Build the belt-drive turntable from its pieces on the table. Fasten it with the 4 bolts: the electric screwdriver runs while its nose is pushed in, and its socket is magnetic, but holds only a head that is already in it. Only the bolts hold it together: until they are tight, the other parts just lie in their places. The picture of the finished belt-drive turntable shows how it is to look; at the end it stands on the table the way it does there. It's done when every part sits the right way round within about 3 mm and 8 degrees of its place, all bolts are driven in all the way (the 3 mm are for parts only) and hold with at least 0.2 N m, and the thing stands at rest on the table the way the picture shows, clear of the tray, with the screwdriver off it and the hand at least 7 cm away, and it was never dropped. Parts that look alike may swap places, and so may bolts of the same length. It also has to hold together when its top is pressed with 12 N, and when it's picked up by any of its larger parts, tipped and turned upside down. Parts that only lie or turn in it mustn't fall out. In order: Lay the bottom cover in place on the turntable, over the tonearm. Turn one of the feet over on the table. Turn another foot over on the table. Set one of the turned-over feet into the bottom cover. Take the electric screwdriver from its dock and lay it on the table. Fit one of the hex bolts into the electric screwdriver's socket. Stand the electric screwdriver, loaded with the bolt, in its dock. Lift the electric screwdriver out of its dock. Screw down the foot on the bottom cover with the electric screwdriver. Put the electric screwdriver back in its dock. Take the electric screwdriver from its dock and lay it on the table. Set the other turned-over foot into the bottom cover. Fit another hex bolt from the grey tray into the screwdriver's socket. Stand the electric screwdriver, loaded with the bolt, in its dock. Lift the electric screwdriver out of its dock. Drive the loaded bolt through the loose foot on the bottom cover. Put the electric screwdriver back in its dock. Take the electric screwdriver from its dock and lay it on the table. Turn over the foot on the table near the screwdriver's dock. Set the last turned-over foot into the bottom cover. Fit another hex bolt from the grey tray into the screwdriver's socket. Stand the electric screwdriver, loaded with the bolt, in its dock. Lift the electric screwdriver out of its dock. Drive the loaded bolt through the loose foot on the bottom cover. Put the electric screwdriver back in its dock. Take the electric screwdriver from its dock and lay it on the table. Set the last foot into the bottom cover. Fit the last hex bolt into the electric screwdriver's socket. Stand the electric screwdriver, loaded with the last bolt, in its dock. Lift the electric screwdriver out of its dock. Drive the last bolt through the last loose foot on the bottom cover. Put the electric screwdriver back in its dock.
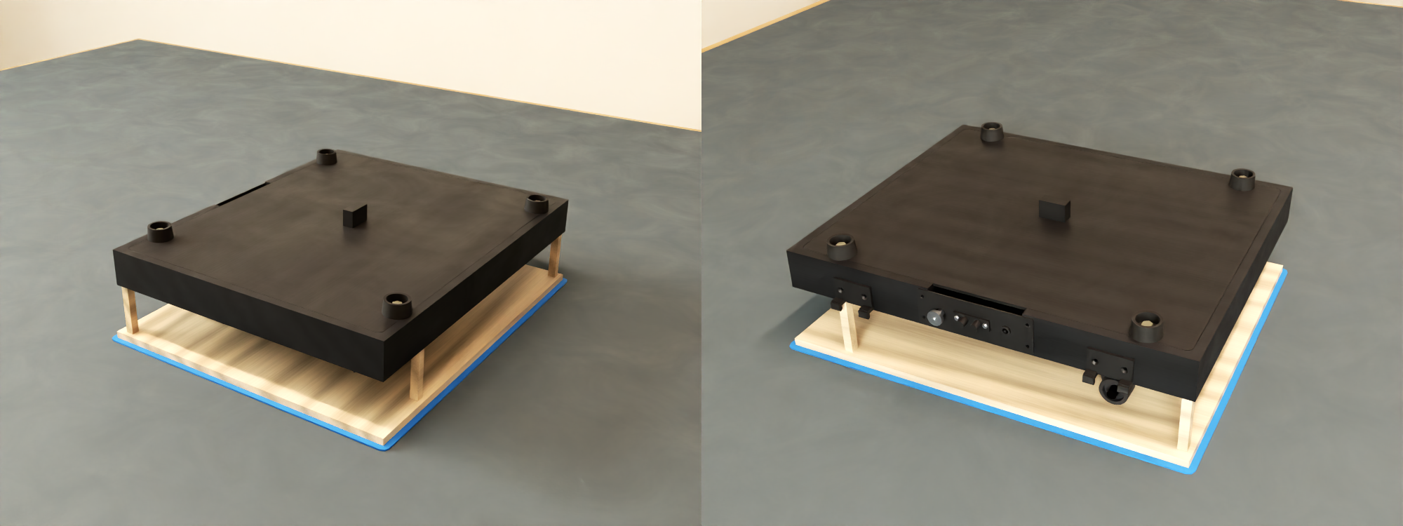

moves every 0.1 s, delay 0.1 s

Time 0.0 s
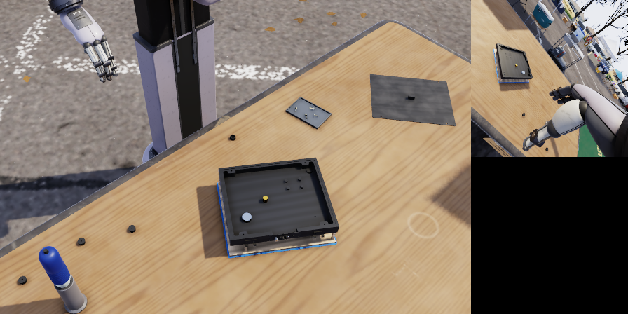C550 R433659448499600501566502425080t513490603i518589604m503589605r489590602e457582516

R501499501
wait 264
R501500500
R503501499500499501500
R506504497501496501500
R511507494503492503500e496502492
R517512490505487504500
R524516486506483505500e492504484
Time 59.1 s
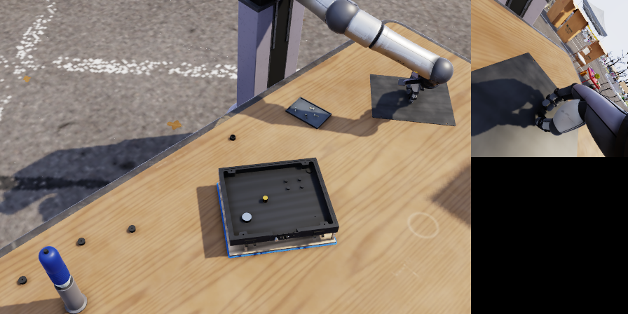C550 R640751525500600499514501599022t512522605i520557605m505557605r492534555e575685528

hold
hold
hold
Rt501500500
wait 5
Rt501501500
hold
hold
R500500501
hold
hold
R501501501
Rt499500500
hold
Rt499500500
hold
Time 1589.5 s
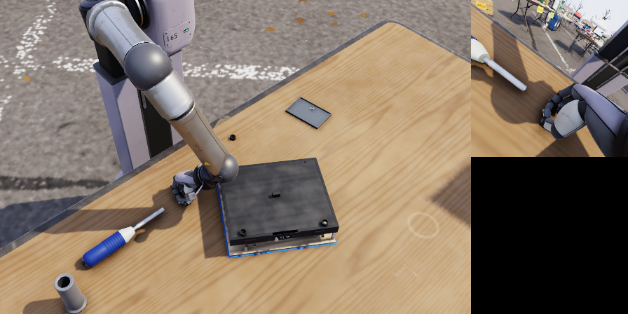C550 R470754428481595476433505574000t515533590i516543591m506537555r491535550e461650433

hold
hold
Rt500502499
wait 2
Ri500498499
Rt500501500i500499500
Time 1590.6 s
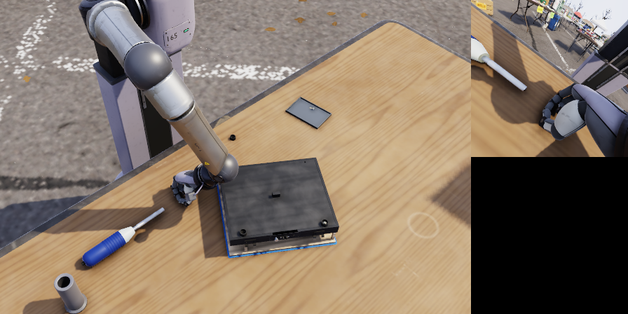C550 R470755428481595476433505574000t515532590i516544591m506537555r491535550e461650433

Ri499506500m500499503r500499503
Rm500500505r500499504
Rr500499504
Rm500500504r500500503
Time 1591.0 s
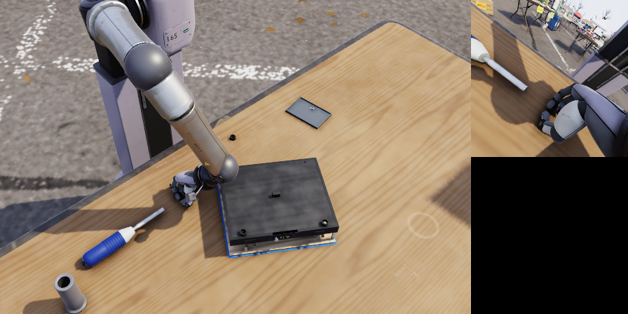C550 R470755428481595476433505574003t515528590i515551591m506537559r491534553e461650433

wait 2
Rr500500501
R500498501
R500495501
R500491501
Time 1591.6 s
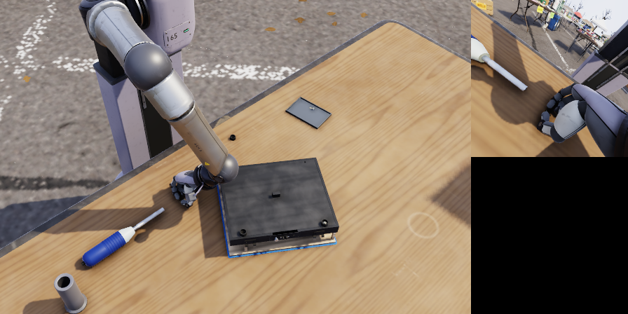C550 R470754428481595476433505574003t515528590i515551591m506537562r491534556e461650433

R500486501
R500481501
R500479502
R500483502
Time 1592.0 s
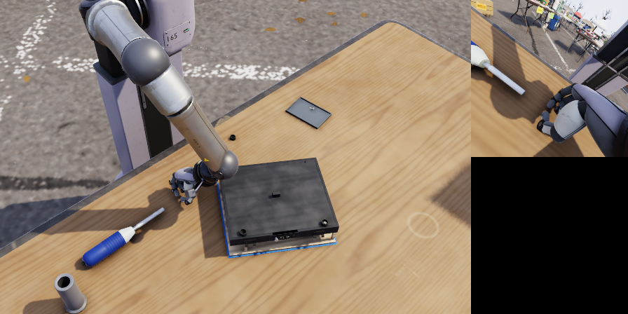C550 R470750428481595476433505574003t515528590i515551591m506537562r491534556e460646433

hold
R500495501
hold
hold
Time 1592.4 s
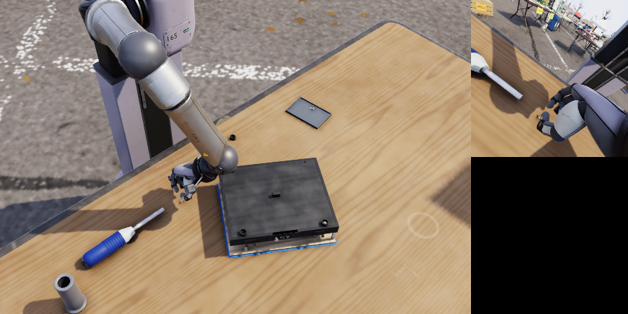C550 R470747428481595476433505574003t515528590i515551591m506537562r491534556e459644433

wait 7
R501498501
Re497502501
hold
Re492505503
Re491506504
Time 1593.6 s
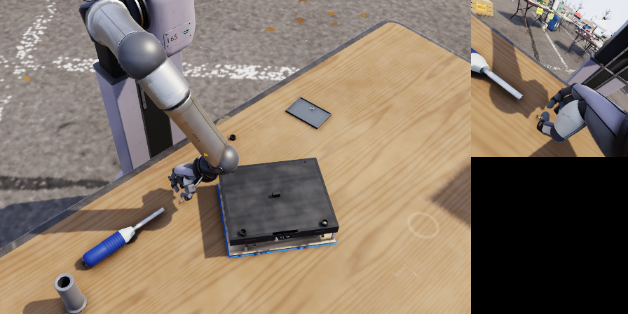C550 R470747428481595476433505574003t515528590i515551591m506537562r491534556e458644434

Re490508505
Re489508506
Re489509506
Re489509506
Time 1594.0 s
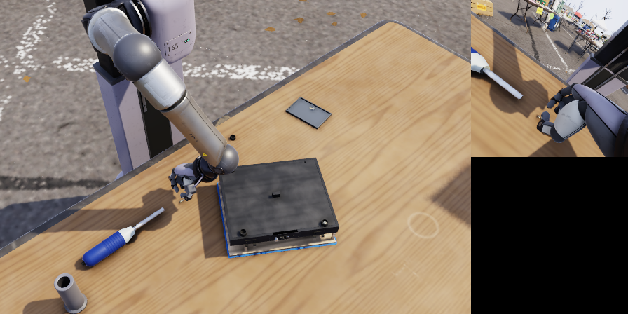C550 R470747428481595476433505574003t515528590i515551591m506537562r491534556e455646435

Re489510506
Re490510506
R500500501
Re493509505
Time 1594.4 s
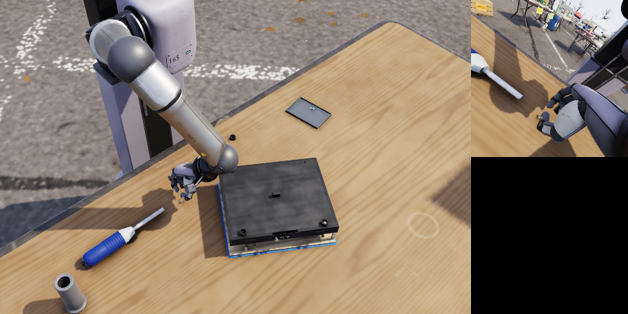C550 R470747428481595476433505574003t515528590i515551591m506537562r491534556e452649437

hold
Re494508504
R500500501
hold
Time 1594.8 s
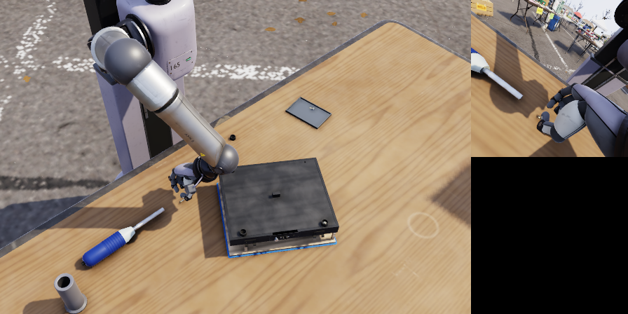C550 R470747428481595476433505574003t515528590i515551591m506537562r491534556e450651438

hold
hold
hold
hold
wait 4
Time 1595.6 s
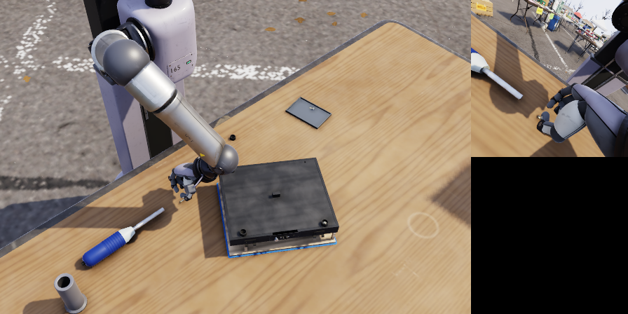C550 R470747428481595476433505574003t515528590i515551591m506537562r491534556e450651438

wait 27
R501499501
R504499504
R507500507
R509501510
R509501510
R507501508
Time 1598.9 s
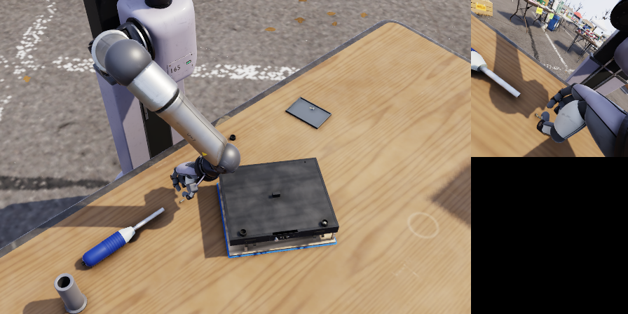C550 R472748430481595476433505574003t515528590i515551591m506537562r491534556e452652439

hold
hold
hold
hold
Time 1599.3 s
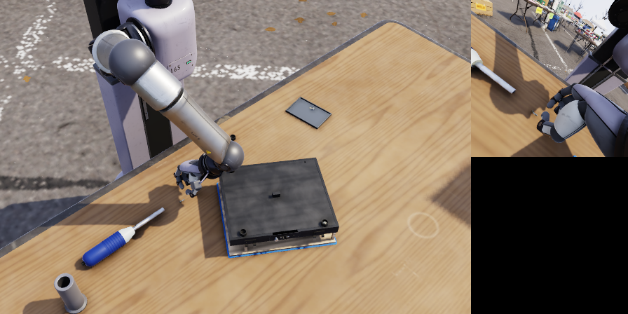C550 R473748431481595476433505574003t515528590i515551591m506537562r491534556e453652439

hold
R500499501
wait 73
R499502499499498501500
R497507497499497501500
R495512495499495501500
R493515494500495500500
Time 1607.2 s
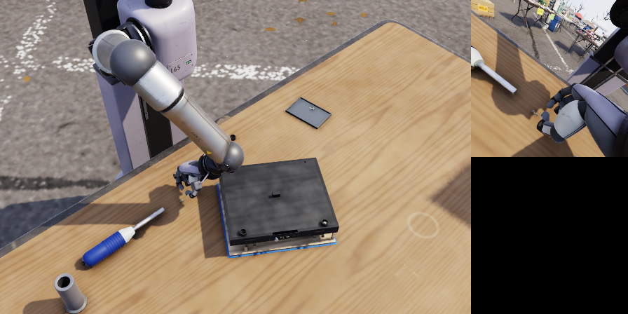C550 R472749430481595475431505572003t515528590i515551591m506537562r491534556e453653439

R494515494500495500500
R496514496
R498511498
R500509500
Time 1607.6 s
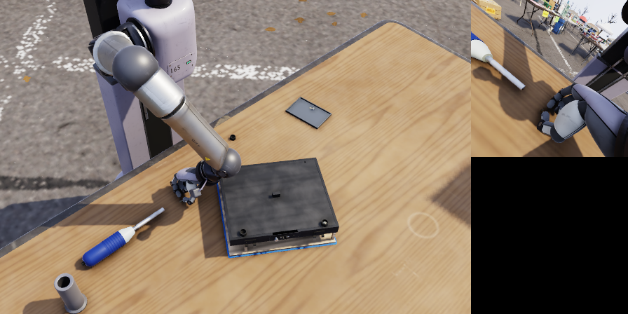C550 R471754428482595474428505569003t515528590i515551591m506537562r491534556e454655437

hold
hold
hold
hold
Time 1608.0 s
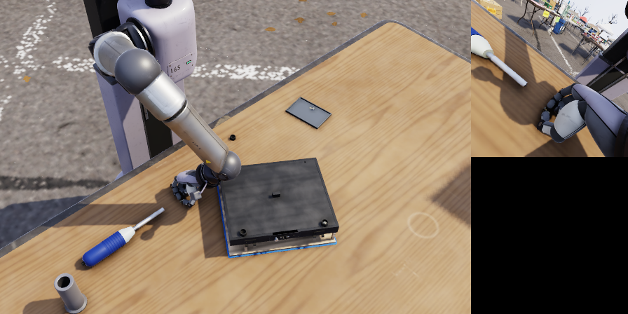C550 R471756428482595474428505569003t515528590i515551591m506537562r491534556e455656437

hold
hold
hold
hold
hold
hold
hold
hold
hold
hold
R500500500
R500501500
hold
hold
Ri500501501
hold
hold
hold
hold
hold
Ri499501501
Ri499501502
hold
hold
hold
Ri499502501
hold
hold
hold
hold
hold
hold
hold
hold
hold
hold
hold
Ri499502501
hold
Ri499503502
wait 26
Ri499502501
hold
hold
hold
hold
hold
hold
hold
hold
Rt500502500i500499501
Rt500505500i501496500
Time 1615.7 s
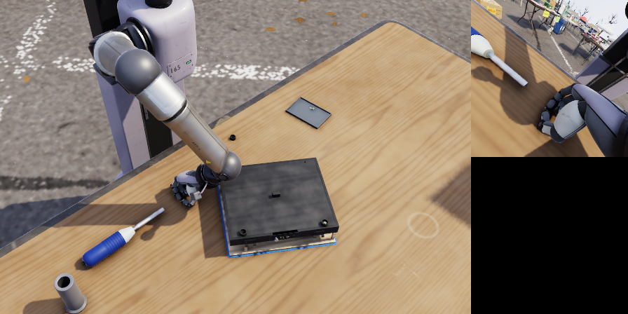C550 R471756428482595474428505569003t515528590i515551592m506537562r491534556e455657437

Ri501495500
Ri501495500
R500501500t500503500i500496500
Ri500496500
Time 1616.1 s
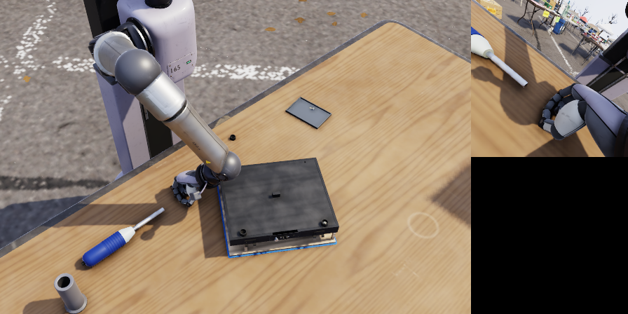C550 R471756428482595474428505569000t515532590i516546591m506537562r491534556e455657437

Rt500499500i500499500
Rt500501499i500498499m500500499r500500498
Rm500500497
Rt500502499i500498499r500500497
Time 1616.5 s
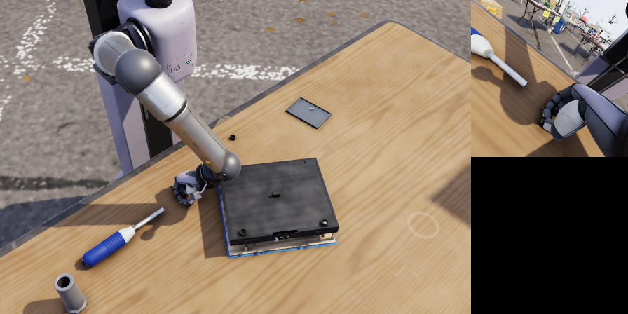C550 R471756428482595474428505569000t515533590i516544591m506537561r491534554e455657437

Rt500502499m500500497
Rm500500497r500500498
Rr500500498
R500500501m500500498
R500499501r500501498
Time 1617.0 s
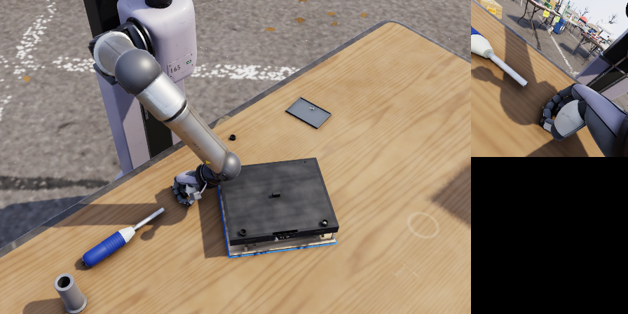C550 R471756428482595474428505569000t515533590i516544591m506537557r492534551e455657437

R500497501
R500495501
R500492501
R501489501
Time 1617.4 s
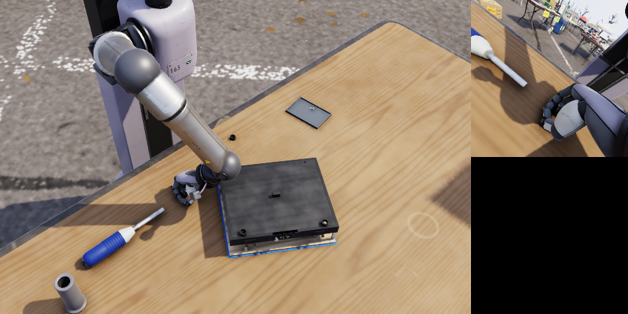C550 R471755428482595474428505569000t515533590i516544591m506537556r491535550e455656437

R501485501
R501479501
R500474501
R500470502
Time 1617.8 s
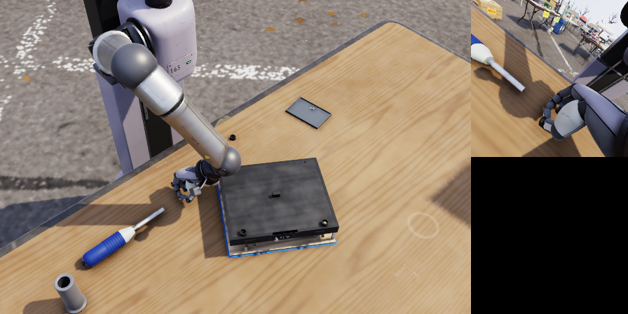C550 R471750428482595474428505569000t515533590i516544591m506537556r491535550e453652438

R500475501
R500484501
hold
hold
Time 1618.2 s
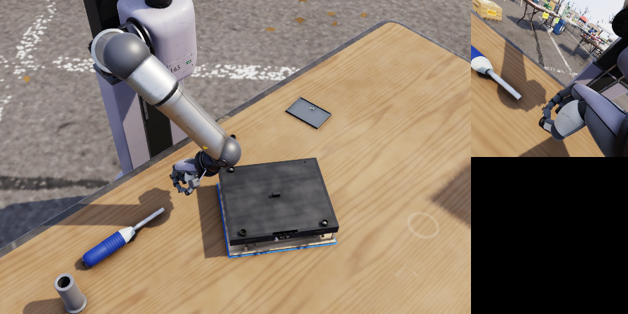C550 R471744428482595474428505569000t515533590i516544591m506537556r491535550e450649440

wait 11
R499500500
R496501498499502501500
R492504494499503503500
R487507491499505505500
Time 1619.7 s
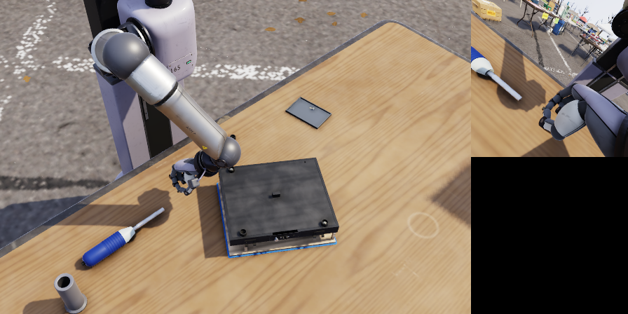C550 R470744428481595474429505570000t515533590i516544591m506537556r491535550e450649440

R486508490499506506500
R486507491499506505500
R489505494499504504500
hold
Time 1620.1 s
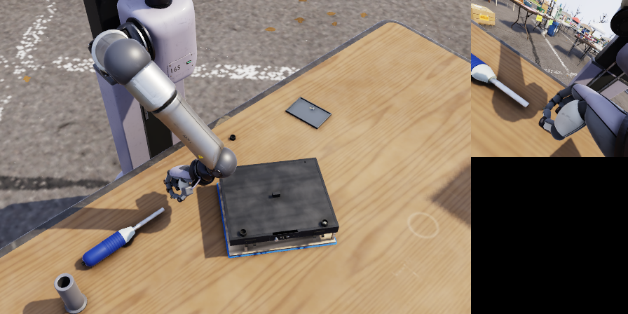C550 R465746425474593475433502574000t515533590i516544591m506537556r491535550e450652438

R497501499
hold
hold
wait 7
Rt500502500
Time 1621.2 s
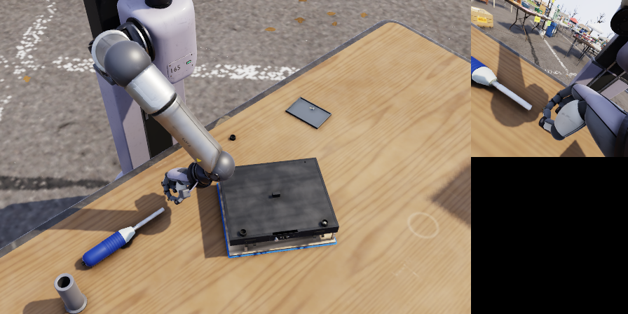C550 R465747424473593474433501574000t515533590i516544591m506537556r491535550e451652438

Ri500497499
hold
Rt500502499
hold
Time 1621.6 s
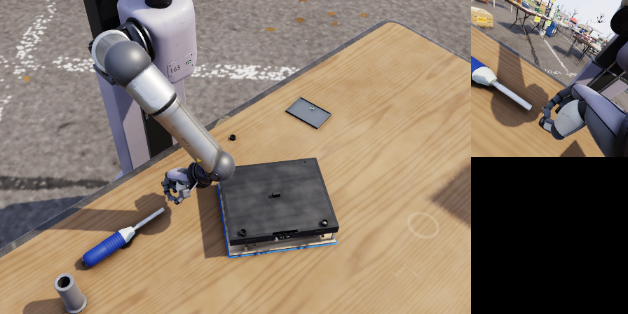C550 R465747424473593474433501574000t515533590i516544592m506537556r491535550e451652438

Rt500503499
hold
hold
Ri501497498
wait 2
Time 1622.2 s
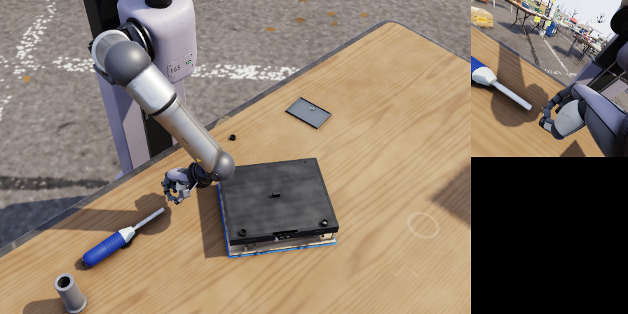C550 R465747424473593474433501574000t515533590i516544592m506537556r491535550e451652438

hold
hold
hold
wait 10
Rt501502499
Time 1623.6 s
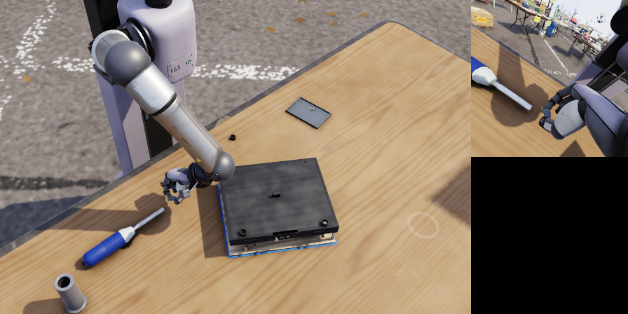C550 R465747424473593474433501574000t515533590i516544592m506537556r491535550e451652438

hold
hold
hold
hold
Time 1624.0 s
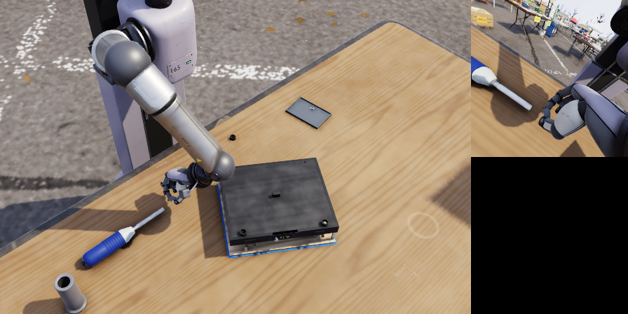C550 R465747424473593474433501574000t515533590i516544592m506537556r491535550e451652438

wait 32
R500501500
R498507498
R496511496
R494513495
R494511495
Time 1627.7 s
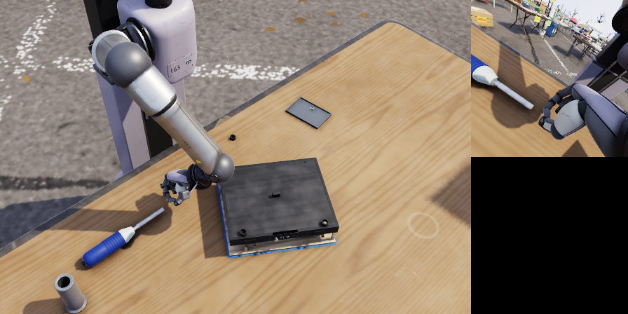C550 R464749423473593474433501574000t515533590i516544592m506537556r491535550e451654437

R496507497
hold
hold
hold
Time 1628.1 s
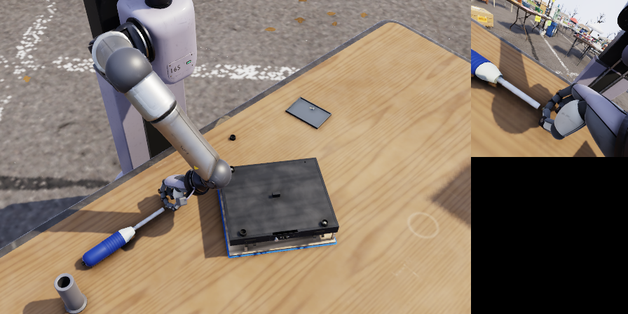C550 R463751422473593474433501574000t515533590i516544592m506537556r491535550e451655436

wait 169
B500499500
B500496500
B500495500
hold
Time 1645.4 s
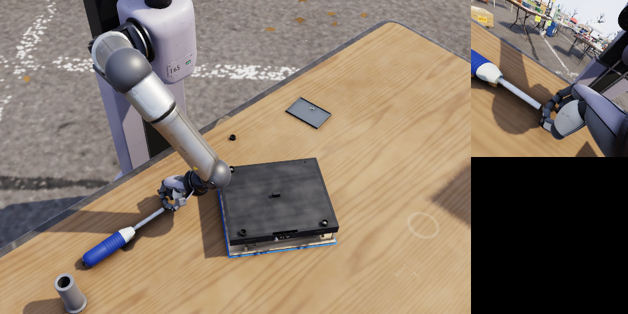C550 R462751421473593474433501574000t515533590i516544592m506537556r491535550e450655435

hold
hold
hold
hold
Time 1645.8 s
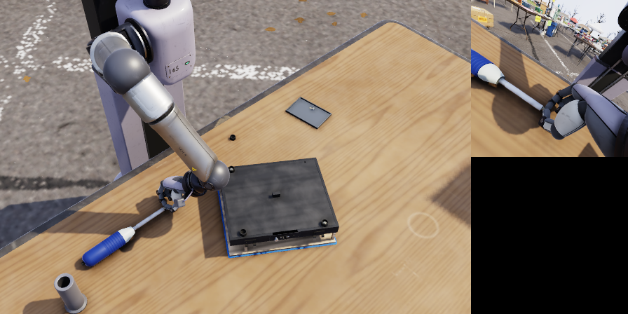C550 R462751421473593474433501574000t515533591i516544591m506537556r491535550e450655435

hold
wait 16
R500499500
R499499500
hold
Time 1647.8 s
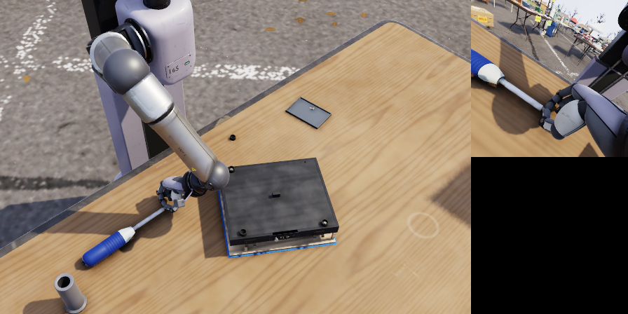C550 R462751421473593474433501574000t515533591i516544591m506537556r491535550e450655435

hold
R499500501
hold
hold
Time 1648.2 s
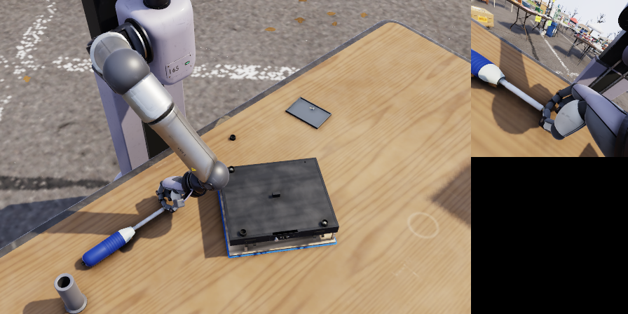C550 R461751421473593474433501574000t515533591i516544591m506537556r491535550e450655435

R500501501
hold
hold
hold
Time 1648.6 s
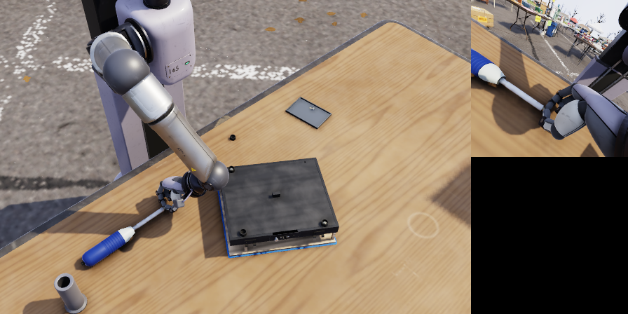C550 R461752421473593474433501574000t515533591i516544591m506537556r491535550e450655435

hold
R500500500
hold
hold
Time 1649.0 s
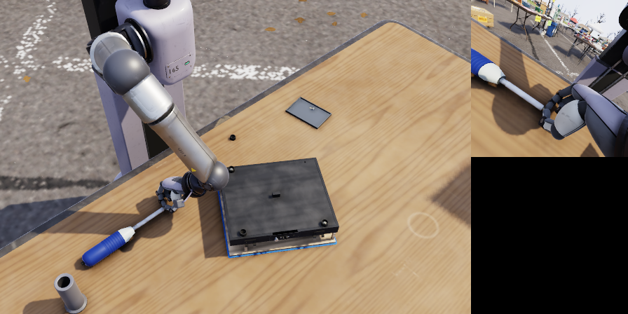C550 R461752421473593474433501574000t515533591i516544591m506537556r491535550e450655435

hold
hold
hold
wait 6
Re504498503
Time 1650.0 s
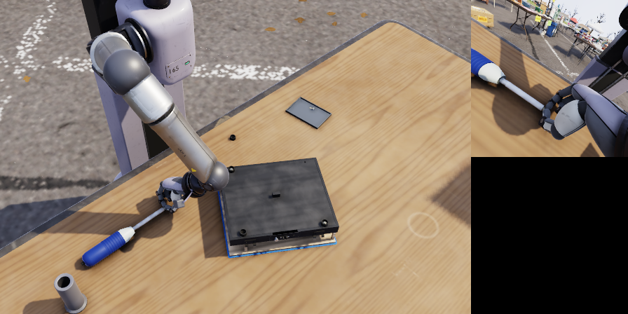C550 R461752421473593474433501574000t515533591i516544591m506537556r491535550e450655435

Rt501503498
hold
R500500501
hold
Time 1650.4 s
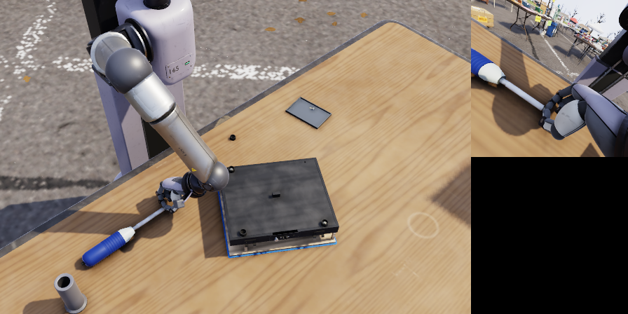C550 R461752421473593474433501574000t515533590i516544591m506537556r491535550e451655436

hold
hold
hold
hold
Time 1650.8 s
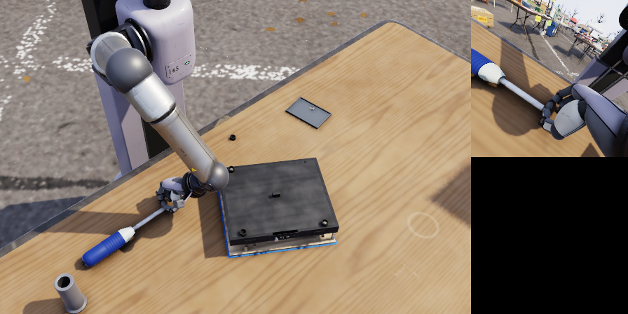C550 R461752421473593474433501574000t515533590i516544591m506537556r491535550e451655436

hold
hold
hold
Ri500498499
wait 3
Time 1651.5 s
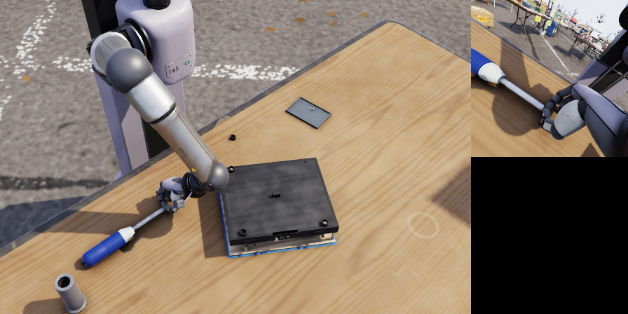C550 R461752421473593474433501574000t515533590i516544591m506537556r491535550e451655436

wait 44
R499499501
hold
R499499502
R499499502
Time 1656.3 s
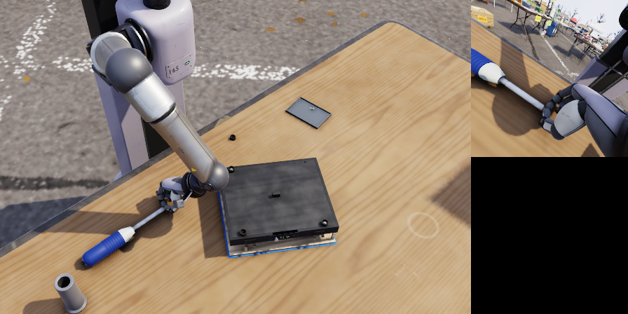C550 R461752421473593474433501574000t515533590i516544591m506537556r491535550e451655436

R499498502
R498498502
hold
R499499502
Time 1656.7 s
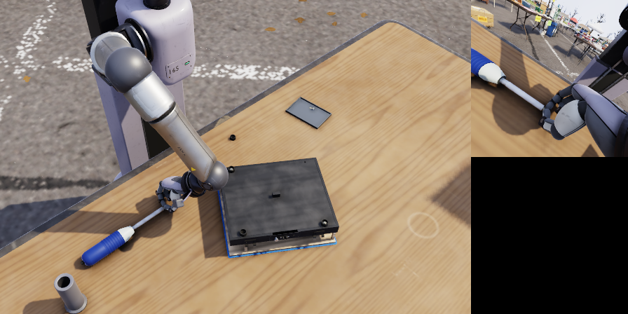C550 R461752421473593474433501574000t515533590i516544591m506537556r491535550e451654436

R499499502
R499499502
R499499502
R499499502
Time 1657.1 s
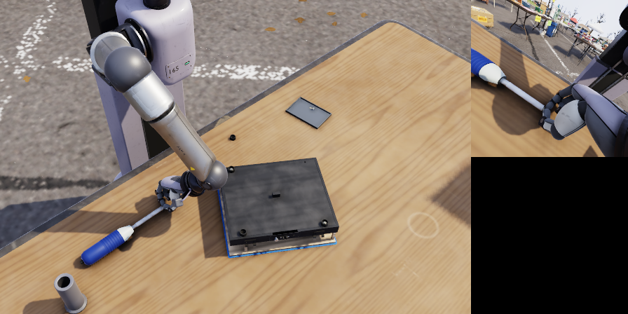C550 R460752422473593474433501574000t515533590i516544591m506537556r491535550e450654436

R499499502
hold
hold
hold
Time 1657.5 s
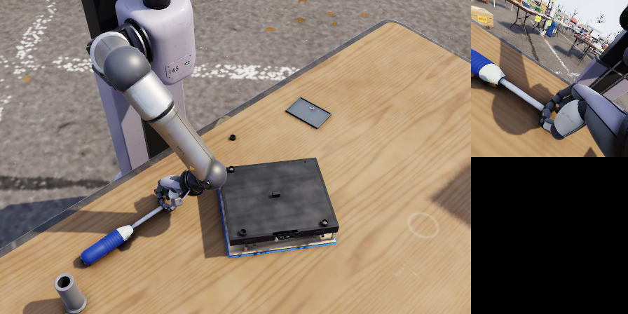C550 R460752422473593474433501574000t516533590i516544591m506537556r491535550e450654436

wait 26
Rt500503498
hold
hold
hold
hold
hold
hold
hold
hold
hold
hold
hold
hold
hold
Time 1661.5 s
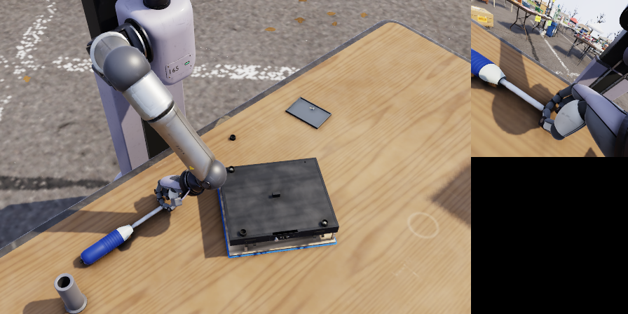C550 R460752422473593474433501574000t515533590i516544591m506537556r491535550e450654436

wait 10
R499499501
R499499502
R498499502
Rt500503499
R498499502
